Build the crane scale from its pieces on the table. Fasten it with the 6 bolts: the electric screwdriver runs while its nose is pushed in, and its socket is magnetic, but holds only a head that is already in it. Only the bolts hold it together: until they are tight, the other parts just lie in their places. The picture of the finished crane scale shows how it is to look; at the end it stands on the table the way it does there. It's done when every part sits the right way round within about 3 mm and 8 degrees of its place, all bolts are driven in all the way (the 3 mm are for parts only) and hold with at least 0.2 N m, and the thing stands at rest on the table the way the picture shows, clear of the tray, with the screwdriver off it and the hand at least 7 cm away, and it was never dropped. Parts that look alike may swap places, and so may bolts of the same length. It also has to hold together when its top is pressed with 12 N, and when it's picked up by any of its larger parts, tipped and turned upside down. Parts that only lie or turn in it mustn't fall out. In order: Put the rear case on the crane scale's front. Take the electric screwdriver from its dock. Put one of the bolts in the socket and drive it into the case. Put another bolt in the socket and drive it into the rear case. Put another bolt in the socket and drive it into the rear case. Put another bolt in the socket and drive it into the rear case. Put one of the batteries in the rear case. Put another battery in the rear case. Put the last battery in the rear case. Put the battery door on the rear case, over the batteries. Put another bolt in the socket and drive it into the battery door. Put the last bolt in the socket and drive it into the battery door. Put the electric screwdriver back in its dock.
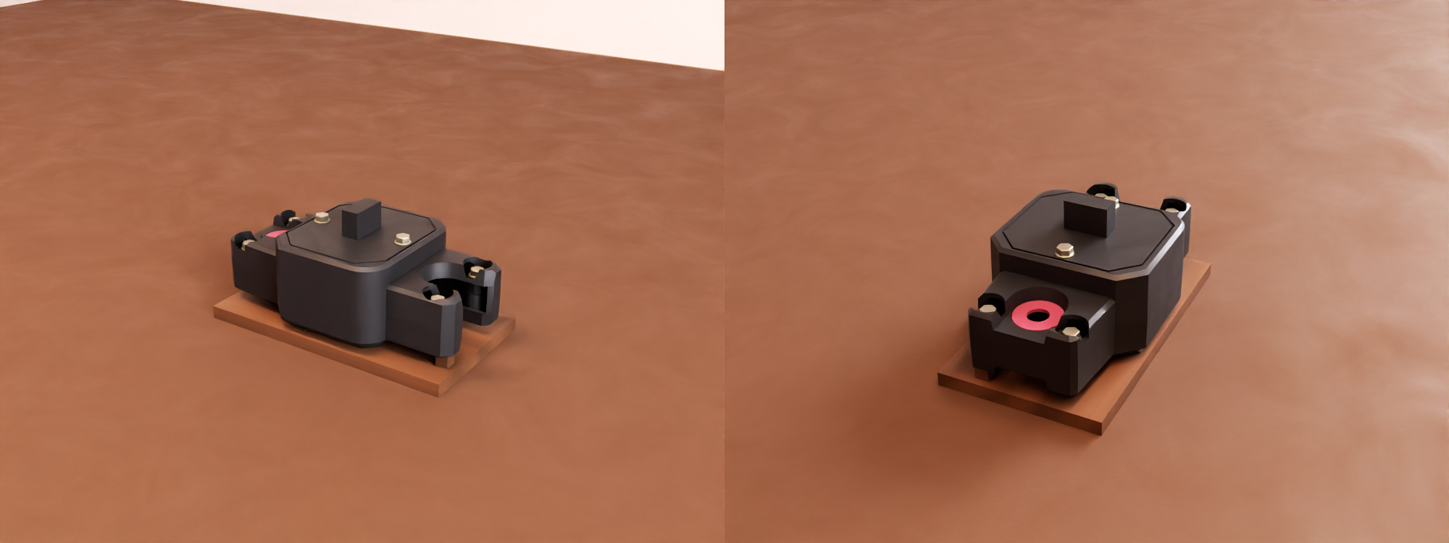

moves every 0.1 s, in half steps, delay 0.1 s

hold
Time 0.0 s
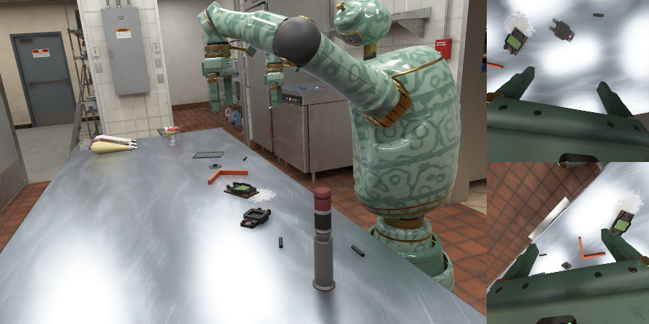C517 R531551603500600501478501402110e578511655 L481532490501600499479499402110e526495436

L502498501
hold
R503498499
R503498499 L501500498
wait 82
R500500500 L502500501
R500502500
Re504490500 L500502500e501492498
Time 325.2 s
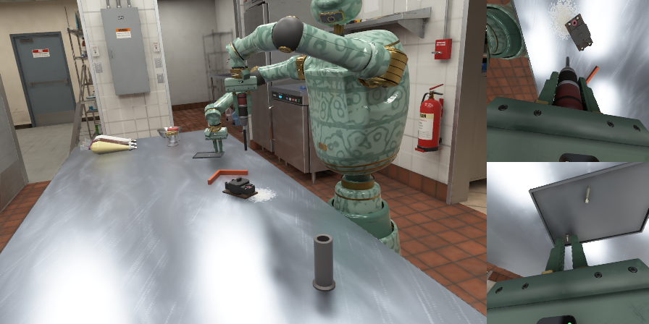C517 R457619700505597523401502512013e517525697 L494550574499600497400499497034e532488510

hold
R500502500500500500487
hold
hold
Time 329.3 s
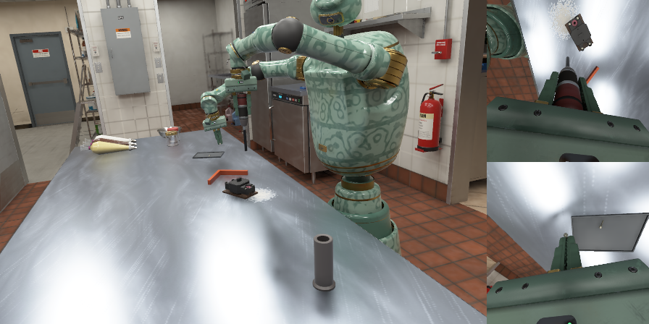C517 R462603681519598507402519497002e517518699 L494550574499600497400499497034e532489510

R531490384462480472500
R531496384461480474500
R529498383461482476500
R528496382459482479500
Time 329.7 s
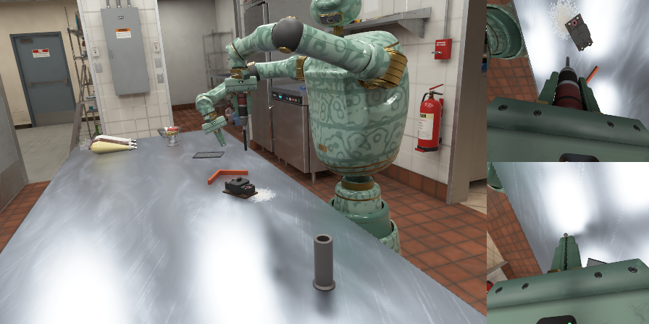C517 R469601657538592486409534476002e511519693 L494550574499600497400499497034e532488510

R529494383456482480500
R529494383456484480500
R529494383455486482500e472526457
R530494381454486484500
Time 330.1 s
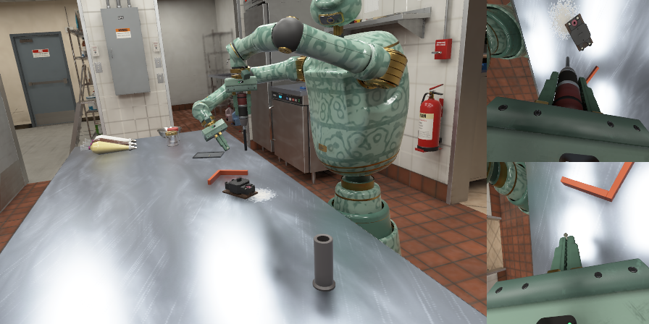C517 R475599633553578466418536454002e505524686 L494550574499600497400499497034e532488510

R528492385453488486500 L503502499
R528494386453490488500 L503508499
R528492386453492488500 L501510498
R528492385452492489500 L503512499
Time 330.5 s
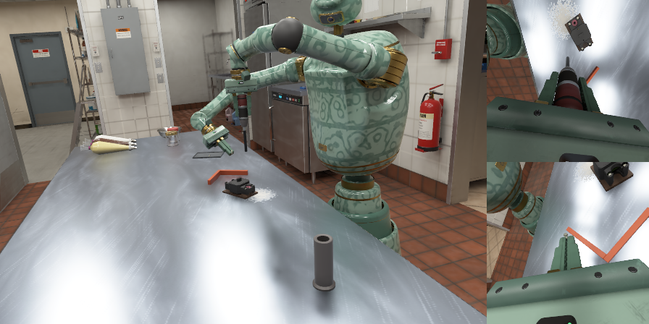C517 R480597610563559449426525437002e500531676 L494551574499600497400499497034e532489510

R529494383452494489500 L503512499
R528494385453496490500 L503512499
R528494394459498493500 L500506500
R533496402465500494500e500540451
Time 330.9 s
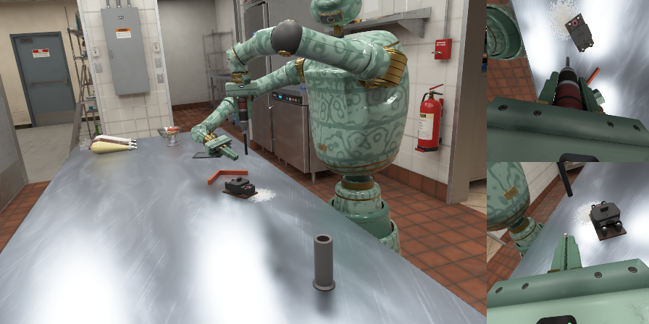C517 R486594587570535437431508428002e498542665 L494554574499600497400499497034e531491510

R537498420475502496500
R541498440487502498500
R534498459
R523498476498500499500
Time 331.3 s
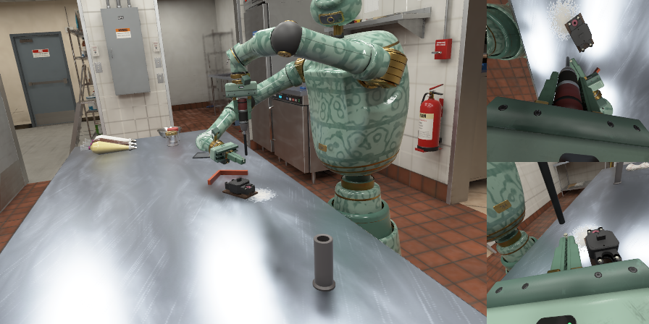C517 R493594572570524433431499428002e498549658 L494554574499600497400499497034e531491510

R513500488
hold
hold
R503498499 L503498499
hold
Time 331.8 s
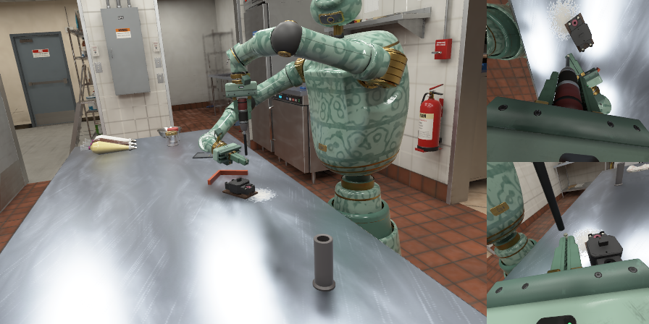C517 R495594570570523433431499428002e499550657 L494554574499600497400499497034e531491510

hold
hold
hold
hold
hold
hold
hold
hold
R500498500
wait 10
L501502498
L502508496
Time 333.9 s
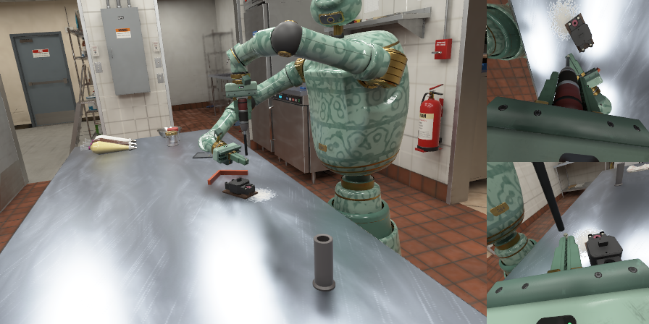C517 R495594570570523433431499428002e499550657 L494554573499600497400499497034e531491510

L503510495
L503510495
L502506496
L503504499
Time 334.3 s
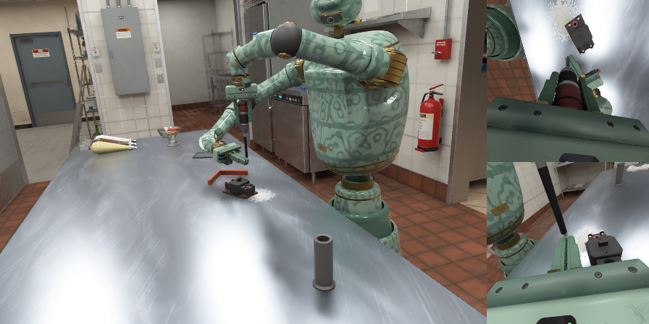C517 R495594570570523433431499428002e499550657 L494557573499600497400499497034e531492509

L502502501
hold
L499502502
L499502502
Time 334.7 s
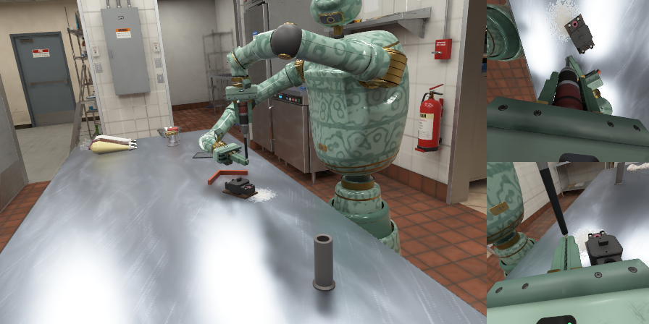C517 R495594570570524433431499428002e499550657 L494557572499600497400499497034e531493509

L499502502
L501502503498508499500
R502496501 L502502501500538500500
L503502499500568500500
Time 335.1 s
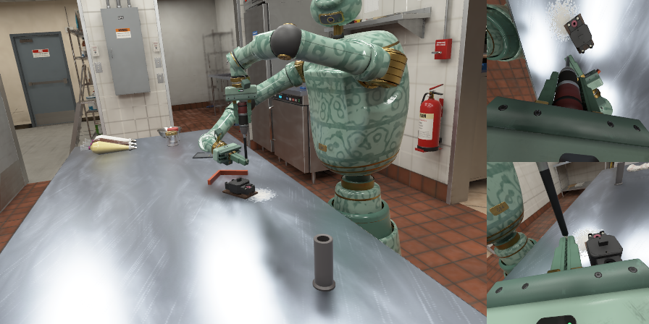C517 R495594569570524433431499428002e499550657 L493557573499600497400499499034e530493509

L501502498500584500500
L501502498500586500500
L503502499500586500500
L502500501502586501500
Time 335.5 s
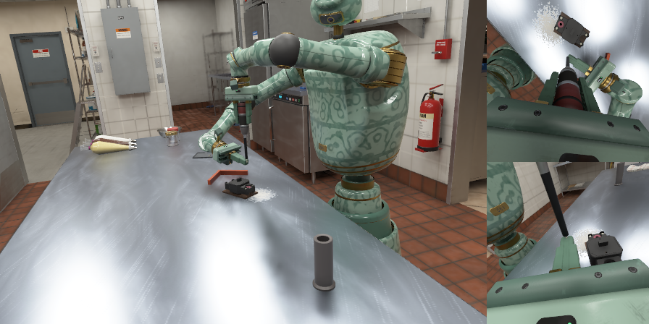C517 R495594570570524433431499428000e499549657 L495558573498600498414499551034e529500508

L502500501500588500500
L502500501500586500500
L501500503500586500500
L500500500500578500500
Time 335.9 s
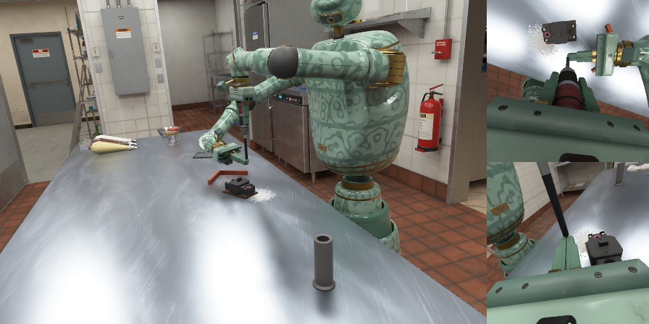C517 R495594570570524433431499428000e499549657 L496558573497600499461499592033e528507507

L500500500500548500500
hold
hold
L502498501
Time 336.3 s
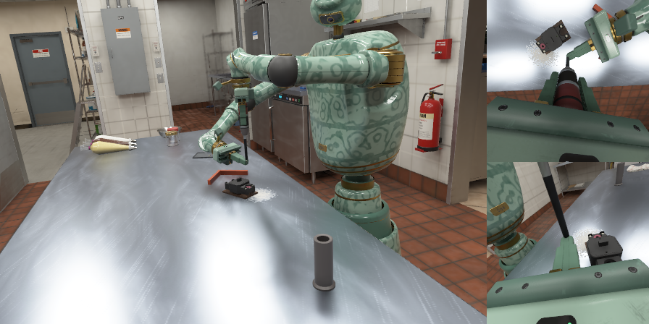C517 R495594570570524433431499428000e499549657 L497558573497600501497499600034e527512507

hold
hold
hold
hold
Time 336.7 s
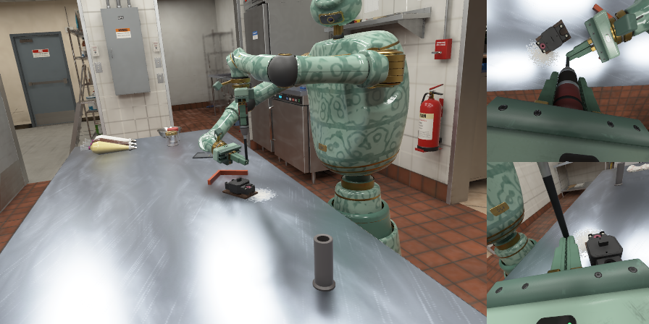C517 R495594570570524433431499428002e499550657 L497558573497600500497499600034e527512507

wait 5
R502500501500500500514
hold
hold
hold
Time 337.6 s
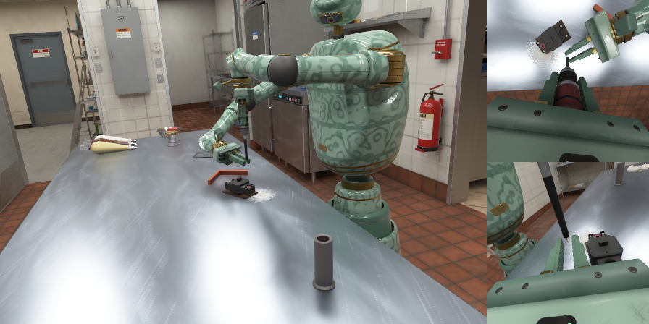C517 R495594570570524433431499428016e499550657 L497558573497600500497499600034e527512507

R501500498500500500508 L502494501
L502490501
R501502498499500502519 L502486501
R499506497501500503500 L502486501
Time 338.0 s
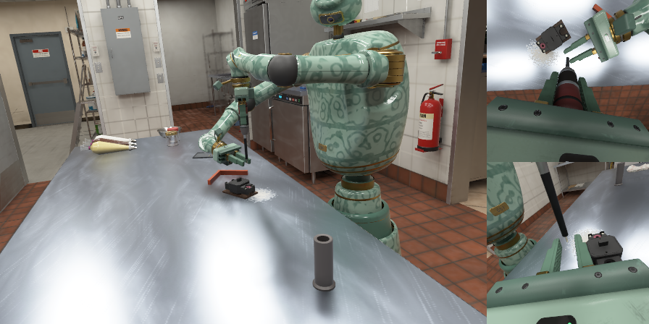C517 R495594569570523433431499428038e499550657 L497557573497600501497499600034e527511507

R496510489504500504521 L503486499
R491510473509500509500
R483512458513500513514 L500496496
R477512444520500519500 L498498490
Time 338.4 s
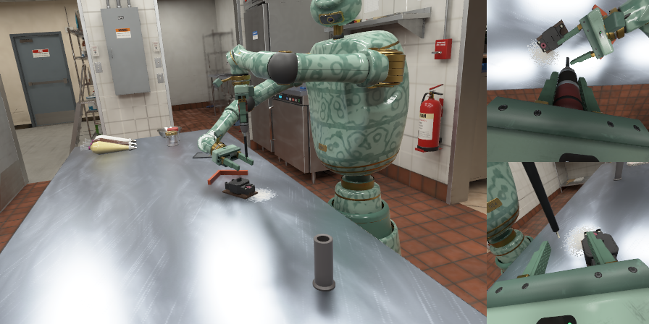C517 R494596566569529434431499427077e498550654 L497556573497600500497499600034e527510507

R476518441521502521506 L495498475
R478528449517502520500 L493500456
R485540463513500515500 L491502442
R492548480507500508500 L488506434
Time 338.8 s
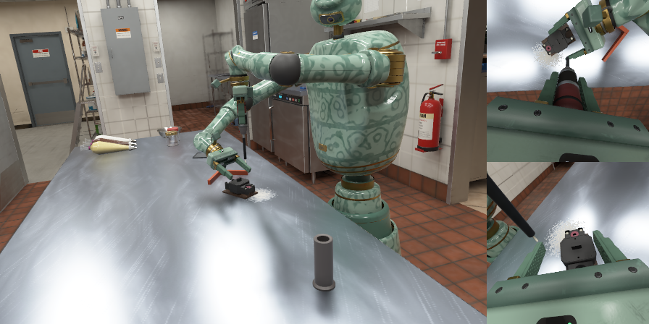C517 R489602555564546439431499427084e495547643 L495556566497600501497499600034e528511503

R497550492503502504496 L489514437
R500544500 L492524449
R502532501 L495534466
R500520500 L497538483
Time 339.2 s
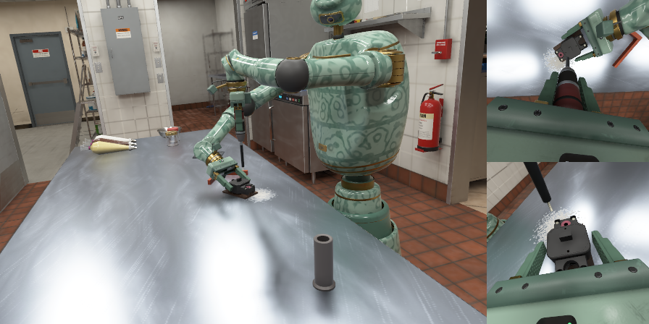C517 R489611553563549439431499428080e497551635 L493560554497600501497499600034e531514493

R500510500500500500460 L500536496
R502502501500500500460 L502526501
R501500503502500501490 L502514501
R502500501500500500490 L500504500
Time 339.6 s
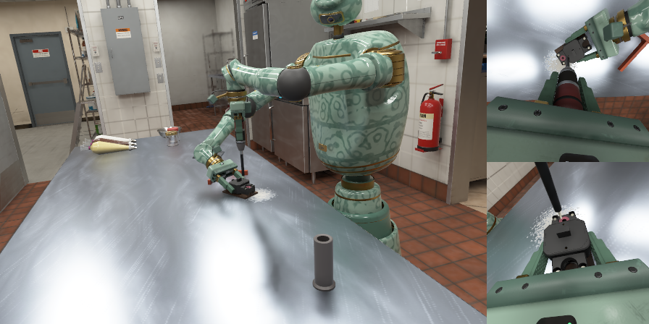C517 R488613553563549439431499428065e498553634 L493567553497600500497499600034e532520492

R502500501500500500490
hold
L502498501
hold
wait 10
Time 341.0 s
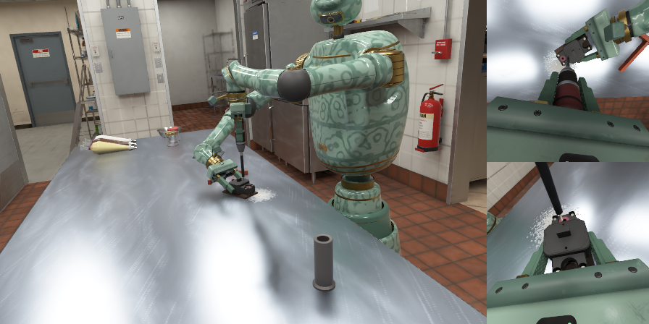C517 R488613553563549439431499428065e498553634 L493568553497600501497499600034e532521492

hold
hold
hold
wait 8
L502500501
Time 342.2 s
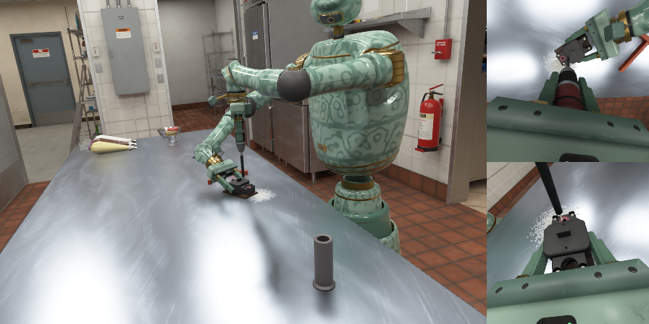C517 R488613553563549439431499428065e498553634 L493568553497600500497499600034e532521492

L499506502
L499510502
L500508500
L502502501
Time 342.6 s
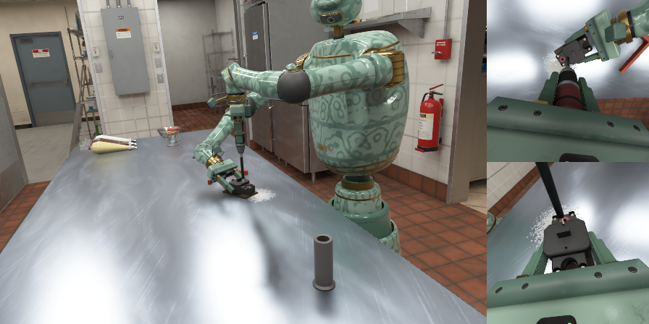C517 R488613553563549439431499428065e498553634 L492570553497600500497499600034e532522492

hold
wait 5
L499500502
hold
L501500498
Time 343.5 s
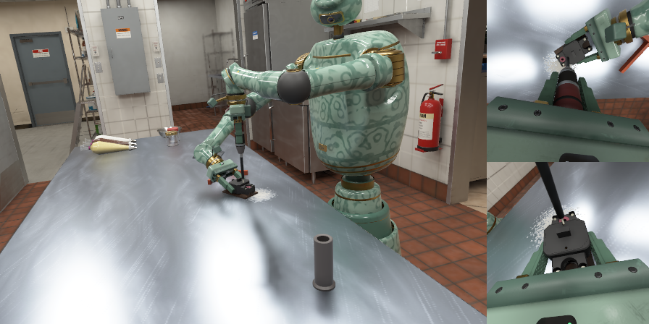C517 R488613553563549439431499428065e498553634 L492570553498600500497500600034e532522492

hold
L504500497
L506500501
L505500503
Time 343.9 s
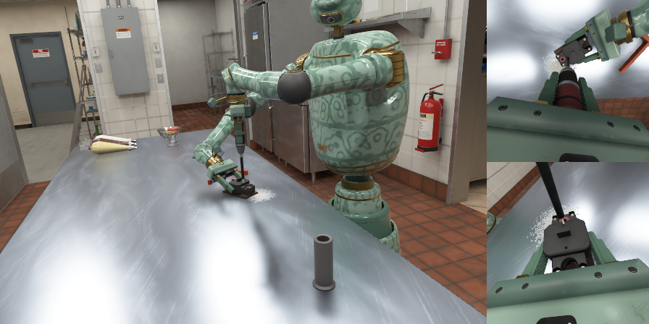C517 R488613553563549439431499428065e498553634 L492570553497600501497499600034e532522492

L502500505500500500500
L500502504
L496500503
L496498500
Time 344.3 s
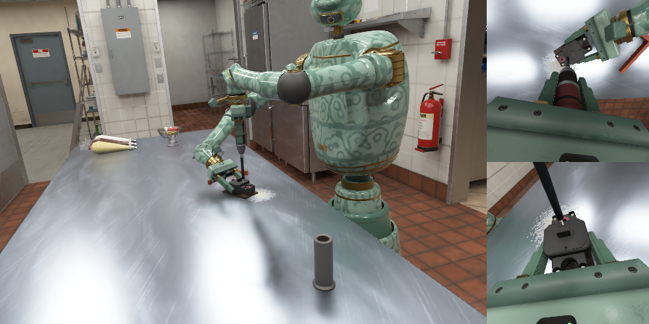C517 R488613553563549439431499428065e498553634 L493571553497600500497499600034e532522492

L499498497
L502500496
hold
L502500501
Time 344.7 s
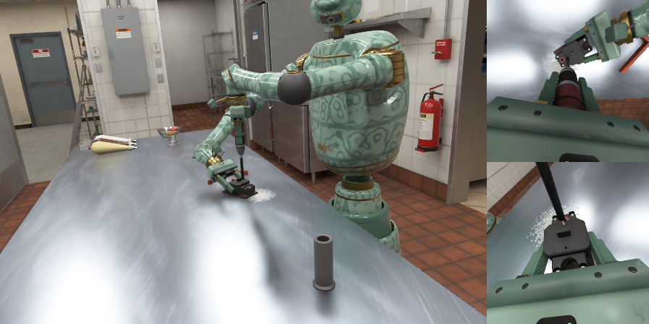C517 R488613553563549439431499428065e498553634 L492571553497600501497499600034e532523492

L504500502
L504500502
hold
hold
hold
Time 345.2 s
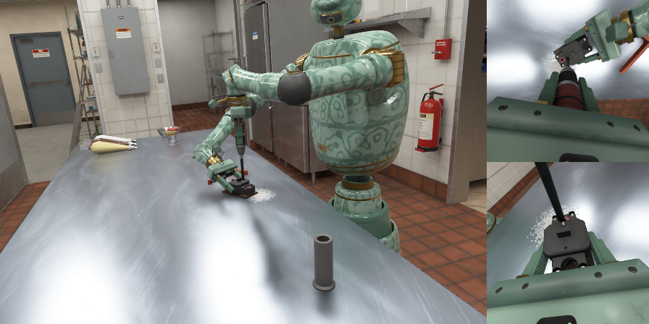C517 R488613553563549439431499428065e498553634 L492571553497600501497499600034e532523492

Le500482500
L500498500
L500502500
L502508501
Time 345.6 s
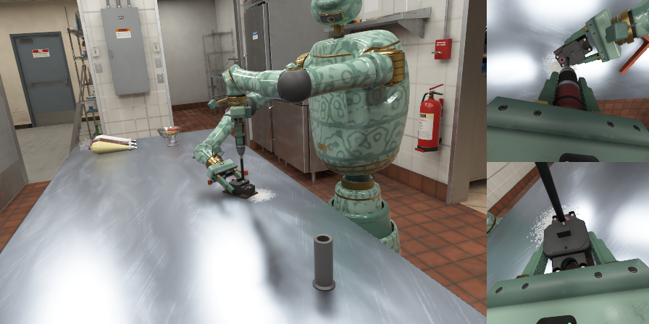C517 R489613553563549439431499428065e498553633 L492571553497600501497499600034e532521492

L502510501
L502512501
hold
hold
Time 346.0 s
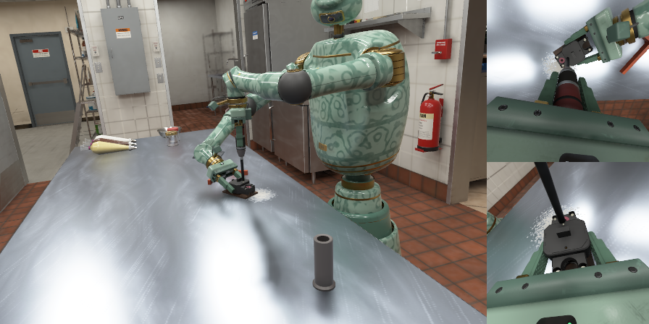C517 R489613553563549439431499428065e498553633 L492573553496600501497499600034e532522492

hold
L500508500
hold
hold
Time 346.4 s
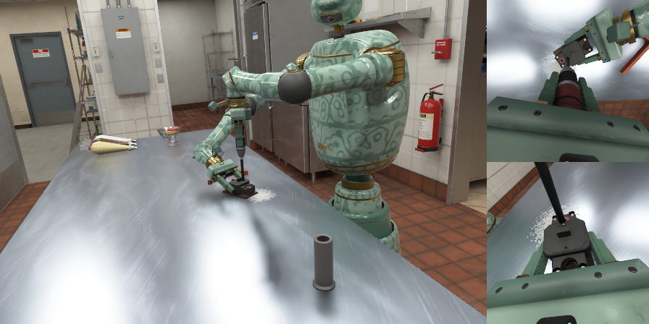C517 R489613553563549439431499428065e498553633 L492573553497600501497499600034e532522492

L502508501
hold
hold
L501508498
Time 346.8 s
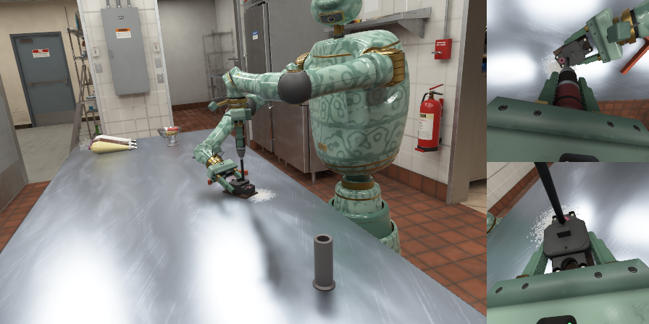C517 R489613553563549439431499428065e498553633 L492573553497600501497499600034e532522492

L501510498
hold
L502508501
hold
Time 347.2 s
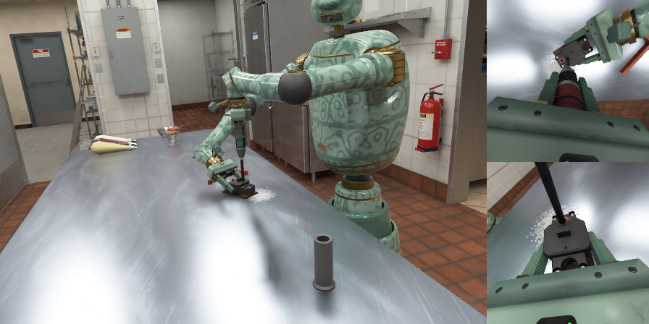C517 R489613553563549439431499428065e498553633 L492573553497600501497499600034e532523492

hold
L500510500
hold
hold
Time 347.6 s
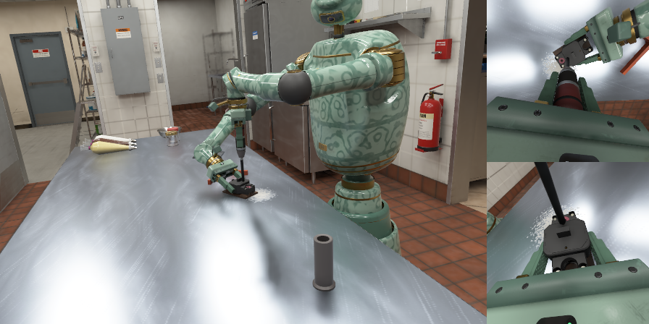C517 R489613553562549439431499428065e498553633 L492573553497600501497499600034e532523492

hold
hold
hold
hold
